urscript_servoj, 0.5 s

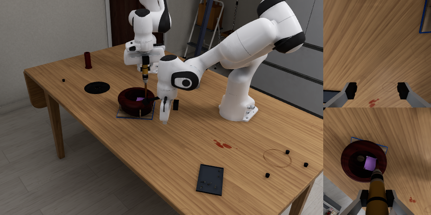R joints 25 0 24 134 3 48 -13, 384 19 231, -5 0 -100, -87 50 4, 30. L joints -78 44 81 148 -67 49 -172, 467 276 114, 0 0 -100, -76 -66 0, 71. Camera 1236 1090 859, -57 -63 -53, -75 66 3
servoj([0.4422, 0.0082, 0.4109, 2.3333, 0.0531, 0.8367, -0.2318]) # right
rq_move(161) # right
servoj([-1.3606, 0.7725, 1.4174, 2.5749, -1.1691, 0.8495, -3.0005]) # left
rq_move(30) # left

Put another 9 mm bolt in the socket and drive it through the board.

servoj([0.4439, 0.0143, 0.4123, 2.3382, 0.0520, 0.8263, -0.2286]) # right
rq_move(255) # right
servoj([-1.3618, 0.7733, 1.4174, 2.5753, -1.1694, 0.8484, -3.0011]) # left
